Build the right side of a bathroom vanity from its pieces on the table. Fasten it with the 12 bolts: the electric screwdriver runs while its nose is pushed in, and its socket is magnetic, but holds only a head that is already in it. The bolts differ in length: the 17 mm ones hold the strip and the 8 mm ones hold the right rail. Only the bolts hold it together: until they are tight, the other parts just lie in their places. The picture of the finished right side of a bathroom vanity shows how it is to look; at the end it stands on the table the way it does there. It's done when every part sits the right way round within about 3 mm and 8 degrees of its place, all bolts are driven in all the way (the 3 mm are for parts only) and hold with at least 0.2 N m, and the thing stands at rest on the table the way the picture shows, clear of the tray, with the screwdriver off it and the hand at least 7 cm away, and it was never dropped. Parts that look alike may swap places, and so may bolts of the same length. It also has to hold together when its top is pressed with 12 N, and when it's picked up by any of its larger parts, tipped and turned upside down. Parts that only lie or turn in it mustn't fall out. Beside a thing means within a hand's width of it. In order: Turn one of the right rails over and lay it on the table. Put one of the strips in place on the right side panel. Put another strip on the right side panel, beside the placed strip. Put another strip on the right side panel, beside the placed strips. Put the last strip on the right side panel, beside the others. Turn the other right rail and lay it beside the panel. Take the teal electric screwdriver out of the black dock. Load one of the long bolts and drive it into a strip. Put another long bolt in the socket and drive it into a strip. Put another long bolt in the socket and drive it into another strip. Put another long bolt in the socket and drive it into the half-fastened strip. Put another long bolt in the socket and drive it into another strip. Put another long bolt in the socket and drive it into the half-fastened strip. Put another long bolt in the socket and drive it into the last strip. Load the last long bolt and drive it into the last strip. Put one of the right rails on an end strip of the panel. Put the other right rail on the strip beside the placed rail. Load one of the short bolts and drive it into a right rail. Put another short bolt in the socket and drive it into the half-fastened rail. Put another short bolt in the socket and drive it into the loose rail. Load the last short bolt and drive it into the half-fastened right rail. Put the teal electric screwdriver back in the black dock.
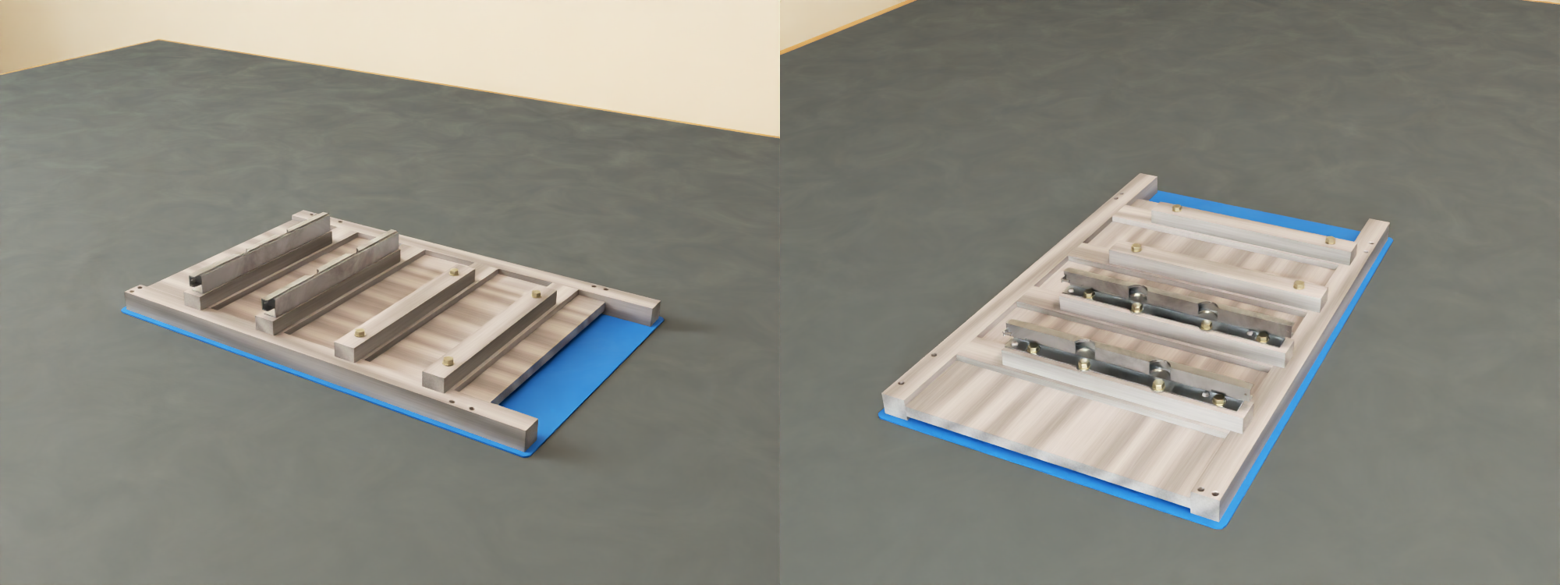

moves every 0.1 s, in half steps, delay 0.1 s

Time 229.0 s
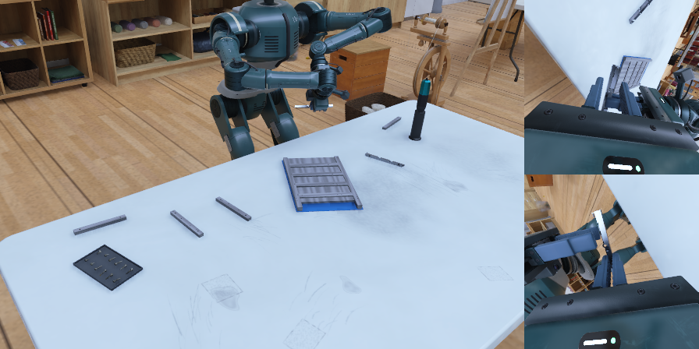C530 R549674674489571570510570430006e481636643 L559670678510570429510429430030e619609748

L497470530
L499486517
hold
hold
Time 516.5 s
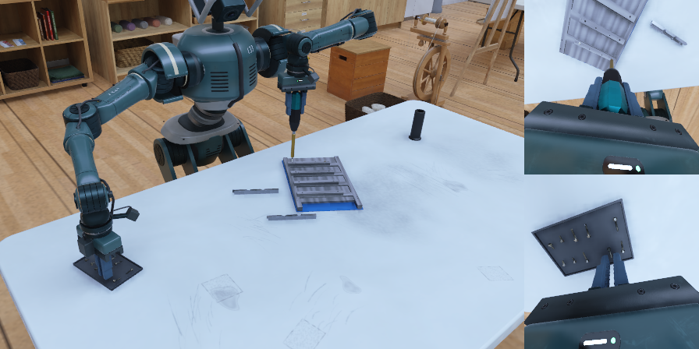C530 R410701468500600500576500435009e385634538 L527654611500600500405500470033e584595660

R498512501500496500500 L502500499
R498516501500496500500 L502504499
R497512499 L500506500
R497508499 L500504500
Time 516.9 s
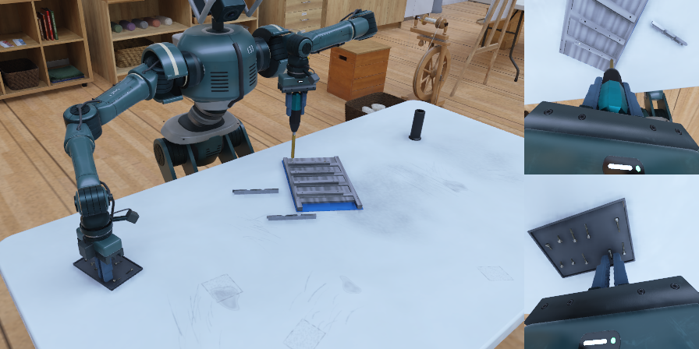C530 R410704468500600500578500437009e386634538 L527655611500600500405500470033e584596660

R498508501
R500506500 L500502500
hold
hold
R500504500500500500491
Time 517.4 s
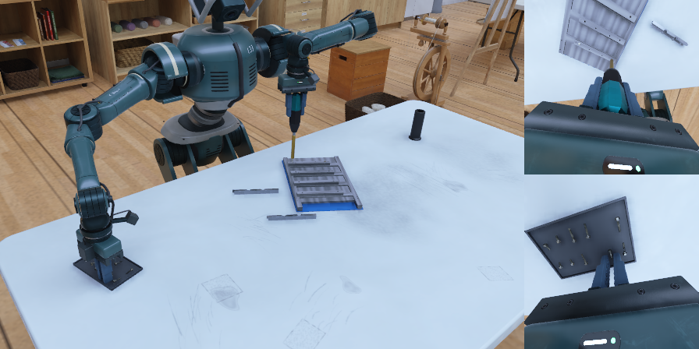C530 R410704468500600500578500437009e386635538 L527655611500600499405500470033e584596660

hold
hold
hold
hold
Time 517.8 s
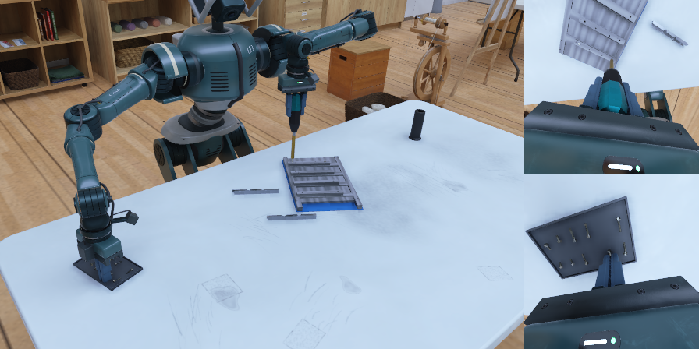C530 R410704469500600500578500437001e386635538 L527655611500600499405500470033e584596660

hold
hold
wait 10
L500500500
L500498500
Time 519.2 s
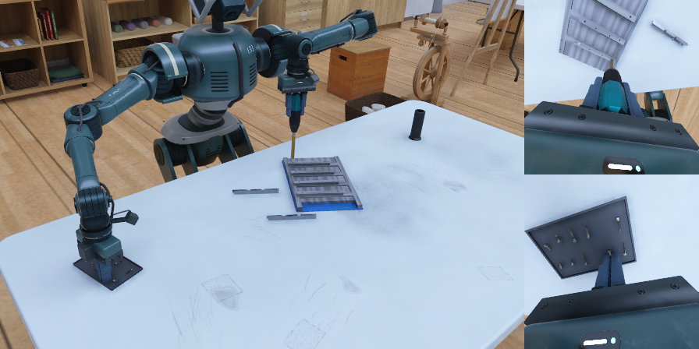C530 R410704468500600500578500437002e386635538 L527655611500600499405500470033e584596660

L500494500
hold
hold
L500500500
